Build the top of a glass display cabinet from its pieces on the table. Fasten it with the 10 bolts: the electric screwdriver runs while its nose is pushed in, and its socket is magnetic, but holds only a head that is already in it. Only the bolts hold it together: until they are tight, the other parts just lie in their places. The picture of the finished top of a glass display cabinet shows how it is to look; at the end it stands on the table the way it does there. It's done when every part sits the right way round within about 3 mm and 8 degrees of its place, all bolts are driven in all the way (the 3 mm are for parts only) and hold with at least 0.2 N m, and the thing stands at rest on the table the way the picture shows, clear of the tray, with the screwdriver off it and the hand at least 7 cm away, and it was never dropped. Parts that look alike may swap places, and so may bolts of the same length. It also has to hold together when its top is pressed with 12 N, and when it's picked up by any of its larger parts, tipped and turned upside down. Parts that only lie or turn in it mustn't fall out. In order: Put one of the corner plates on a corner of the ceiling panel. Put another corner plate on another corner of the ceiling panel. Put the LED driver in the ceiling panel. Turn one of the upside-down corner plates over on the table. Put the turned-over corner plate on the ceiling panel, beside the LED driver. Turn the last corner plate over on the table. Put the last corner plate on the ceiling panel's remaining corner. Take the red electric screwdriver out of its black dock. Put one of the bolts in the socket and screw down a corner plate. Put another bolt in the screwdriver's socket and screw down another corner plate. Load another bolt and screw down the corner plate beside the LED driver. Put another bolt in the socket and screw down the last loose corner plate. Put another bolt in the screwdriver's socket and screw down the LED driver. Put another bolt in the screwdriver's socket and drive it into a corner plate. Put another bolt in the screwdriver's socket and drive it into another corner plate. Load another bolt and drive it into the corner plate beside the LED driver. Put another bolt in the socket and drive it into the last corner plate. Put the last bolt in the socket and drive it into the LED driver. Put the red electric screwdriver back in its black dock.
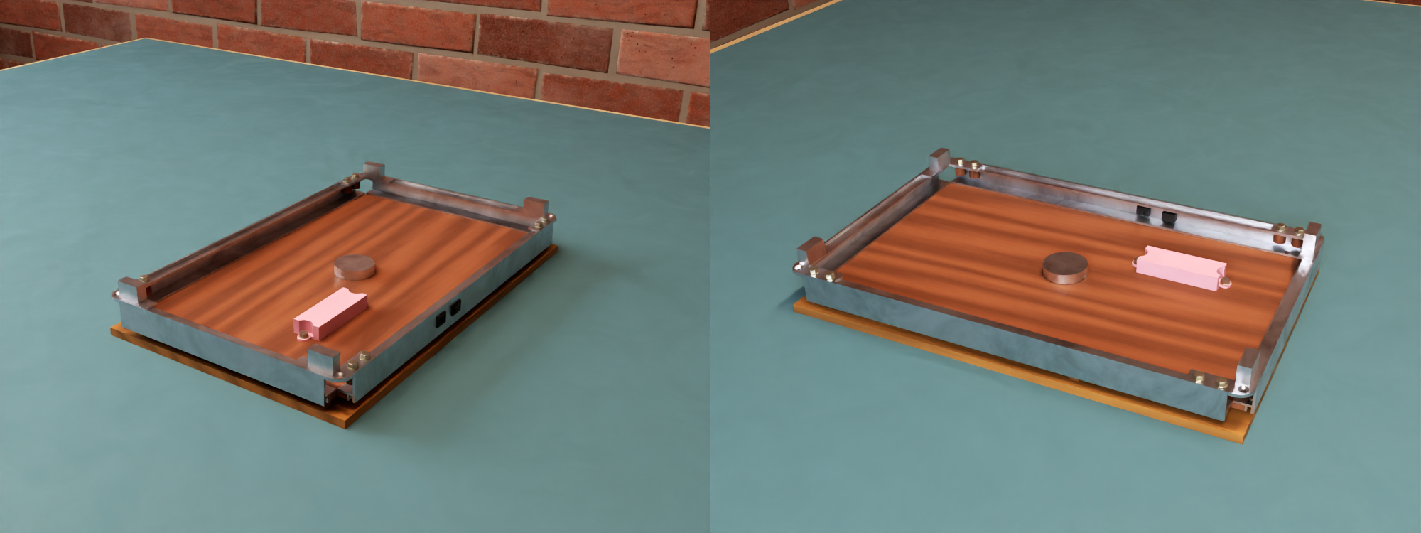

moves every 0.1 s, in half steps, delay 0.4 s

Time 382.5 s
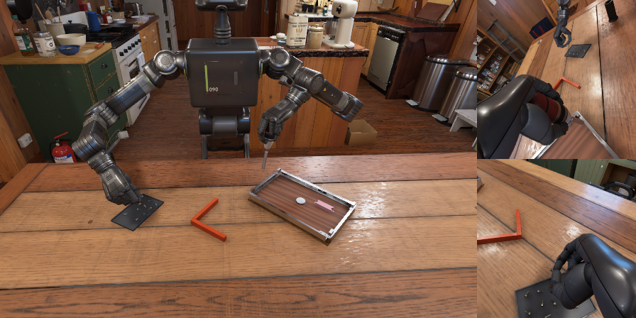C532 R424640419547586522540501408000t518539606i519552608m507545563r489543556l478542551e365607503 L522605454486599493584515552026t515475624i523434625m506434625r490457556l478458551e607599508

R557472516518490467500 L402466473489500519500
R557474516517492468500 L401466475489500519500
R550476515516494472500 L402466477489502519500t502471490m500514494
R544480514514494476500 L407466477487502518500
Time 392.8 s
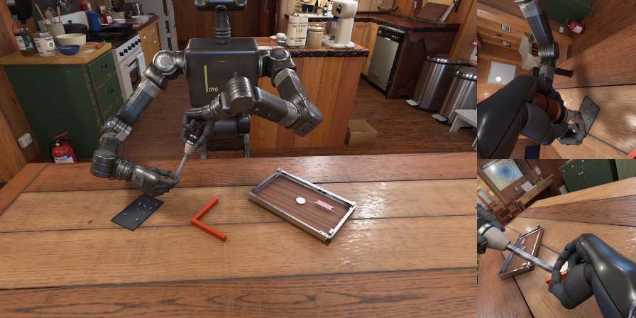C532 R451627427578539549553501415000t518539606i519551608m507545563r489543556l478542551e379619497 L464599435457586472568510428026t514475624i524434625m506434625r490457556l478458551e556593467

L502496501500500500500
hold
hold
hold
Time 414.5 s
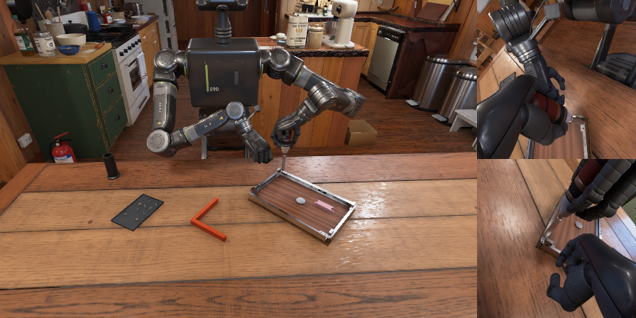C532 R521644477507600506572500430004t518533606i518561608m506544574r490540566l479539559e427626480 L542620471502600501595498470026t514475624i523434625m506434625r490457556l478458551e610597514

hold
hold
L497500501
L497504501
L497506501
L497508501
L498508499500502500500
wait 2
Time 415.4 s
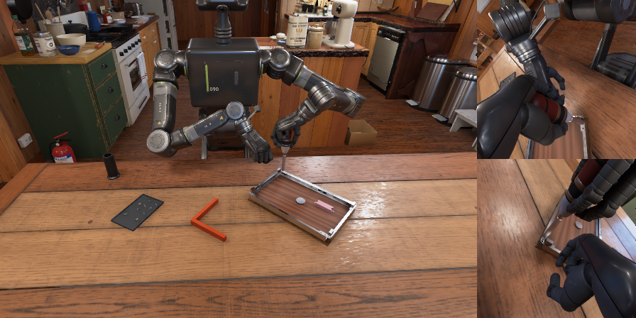C532 R521644477507600506572500430004t518533606i518561608m506544574r490540566l479539559e427626480 L542620471502600501595498470026t514475624i523434625m506434625r490457556l478458551e610597514

L499504502
L499506502
hold
L498506499
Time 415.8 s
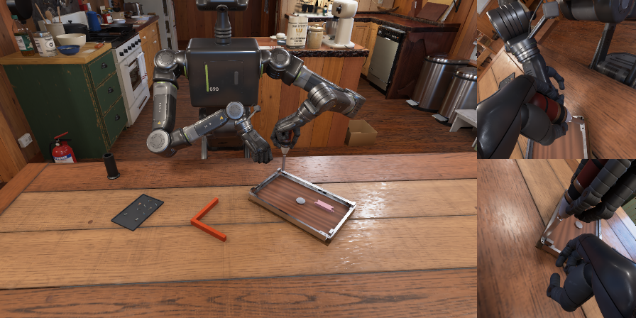C532 R521644477507600506572500430004t518533606i518561608m506544574r490540566l479539559e427626480 L542621471502600501595498469026t514475624i523434625m506434625r490457556l478458551e610598514

L498506499
hold
L500506500500502500500
hold
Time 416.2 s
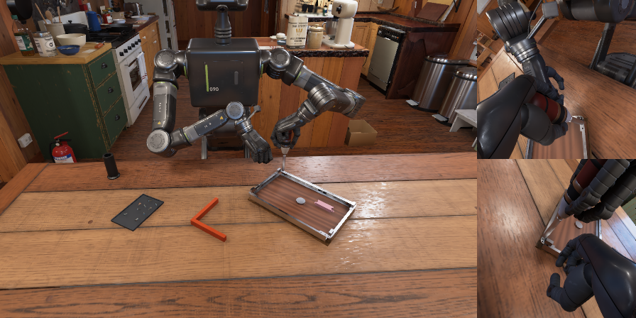C532 R521644477507600506572500430004t518533606i518561608m506544574r490540566l479539559e427626480 L542621471502600501595498469026t514475624i523434625m506434625r490457556l478458551e610598514

L497506501
L497506501
hold
L500506500
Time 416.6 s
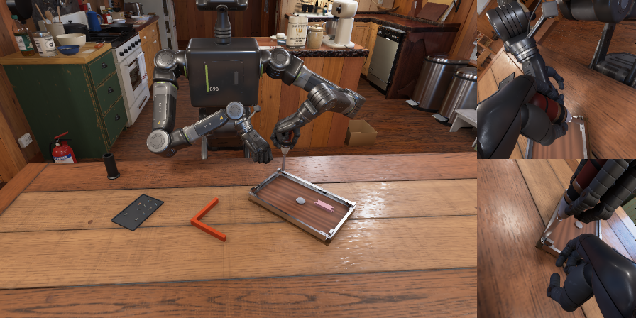C532 R521644477507600506572500430004t518533606i518561608m506544574r490540566l479539559e427626480 L543621471502600501595498468026t514475624i523434625m506434625r490457556l478458551e610598514

hold
L498508499
hold
hold
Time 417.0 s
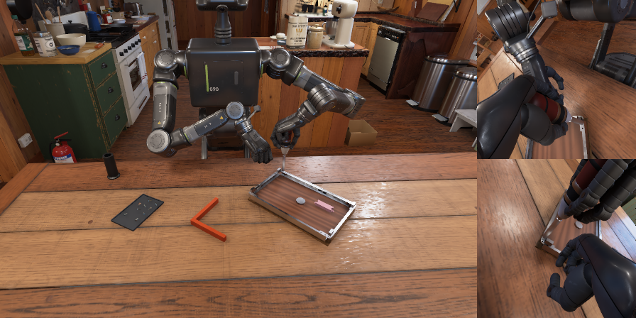C532 R521644477507600506572500430004t518533606i518561608m506544574r490540566l479539559e427626480 L542622471502600501595498468026t514475624i523435625m506434625r490457556l478458551e610598514

L500504500500502500500
L500506500
hold
hold
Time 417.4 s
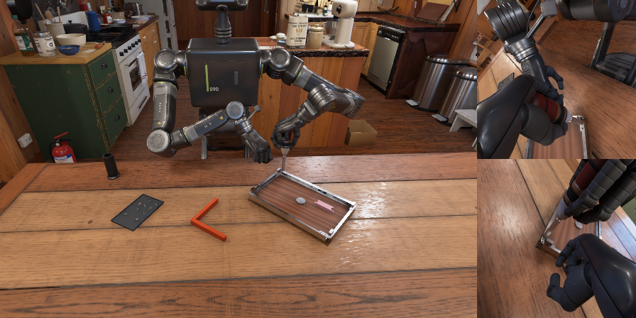C532 R521644477507600506572500430004t518533606i518561608m506544574r490540566l479539559e427626480 L542622471502600501595498468026t514475624i523435625m506434625r490457556l478458551e610598514

L497506501
hold
hold
hold
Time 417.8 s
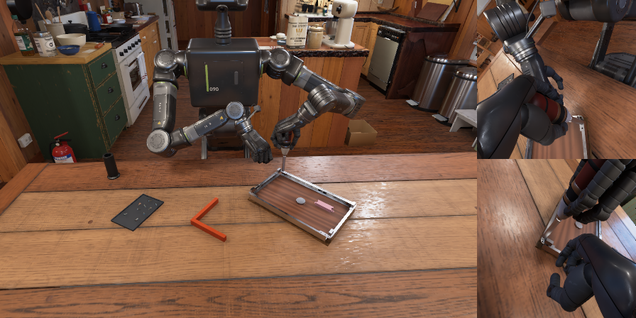C532 R521644477507600506572500430004t518533606i518561608m506544574r490540566l479539559e427626480 L543622471502600501595498467026t514475624i523434625m506434625r490457556l478458551e610598514

L498496499500500500500t495471489i499514495m501509496
L499496502t491471489i500515495
Lt495471490
Li499513496
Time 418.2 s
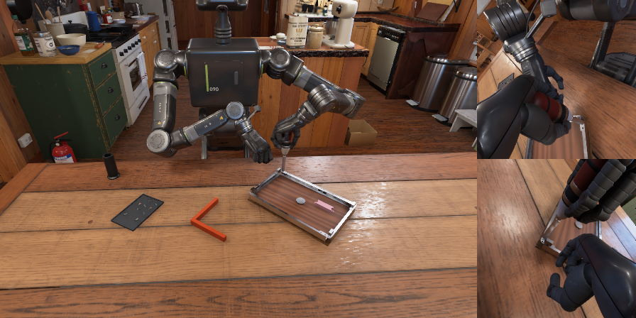C532 R521644476507600506572500430004t518533606i518561608m506544574r490540566l479539559e427626480 L542622471502600500595498468025t523475624i522434625m505437624r490457556l478458551e610598514

Lt501471490
hold
hold
Lt502471490
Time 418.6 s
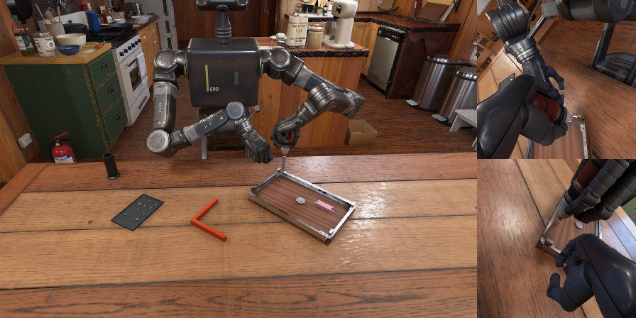C532 R521644477507600506572500430004t518533606i518561608m506544574r490540566l479539559e427626480 L542621471502600501595498468026t513475624i524435625m507434625r490457556l478458551e610598514

L500500500
L500498500
hold
L497502501m499512495
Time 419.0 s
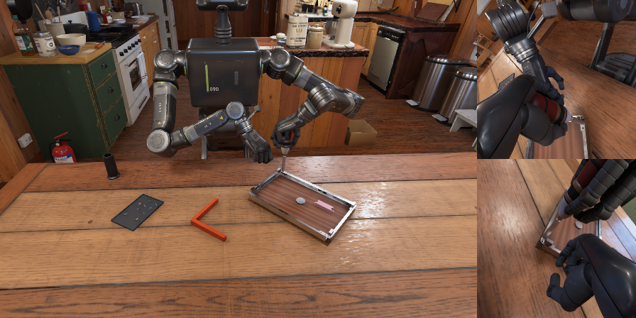C532 R521644477507600506572500430004t518533606i518561608m506544574r490540566l479539559e427626480 L542621471502600501595498468026t513475624i524435625m507434625r490456556l478458551e610598514

L497510501t503471490
L497514501
hold
Lm500511496
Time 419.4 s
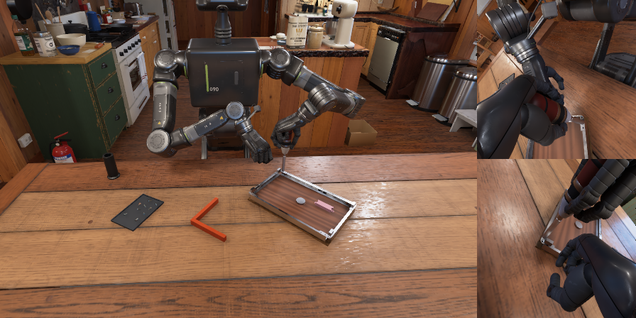C532 R521644477507600506572500430004t518533606i518561608m506544574r490540566l479539559e427626480 L543621471502600501595498468026t513475624i524435625m507434625r490456556l478458551e610598514

Lt494471490i498514496m500508497
L500502504t492471489
L499494502t497472490m500510496
L497490501t500471490m500511496
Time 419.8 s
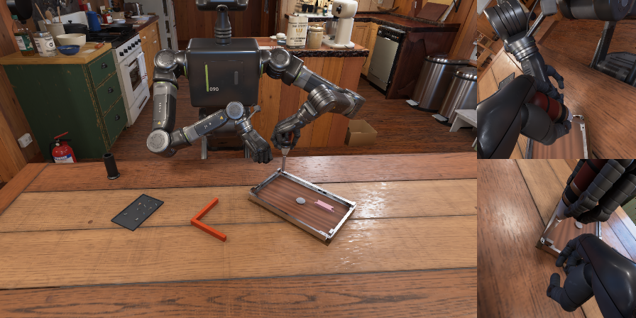C532 R521644477507600506572500430004t518533606i518561608m506544574r490540566l479539559e427626480 L542622471502600500595498469025t522475624i524434625m506437624r490457556l478458551e610598514

hold
L498502499
L498508499
L497512501t502471490
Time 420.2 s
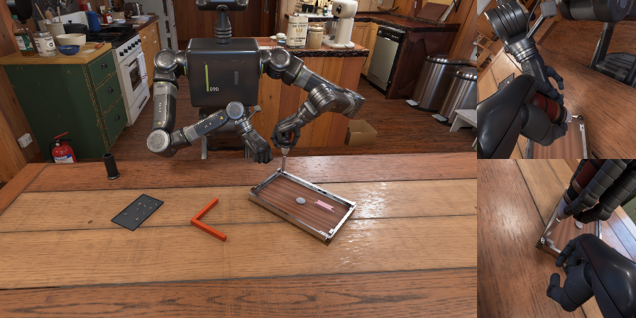C532 R521644477507600506572500430004t518533606i518561608m506544574r490540566l479539559e427626480 L543621471502600501595498468026t513475624i524435625m506434624r490457556l478458551e610598514

hold
L497506501
Lt494471490m500508497
L499502502
